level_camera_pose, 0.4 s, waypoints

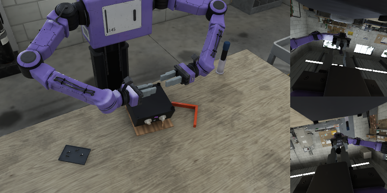R 32 704 805, 83 16 53, -54 0 84, 16. L 94 697 851, -87 1 -49, 49 0 -87, 32. Base. Camera 919, 1 68 73, 100 -1 0
R508676451583516553446500584016 L523674463413501451549500413032 B500500500

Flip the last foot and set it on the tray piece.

R501684444547574547429501570000 L541673482410515460541500409047
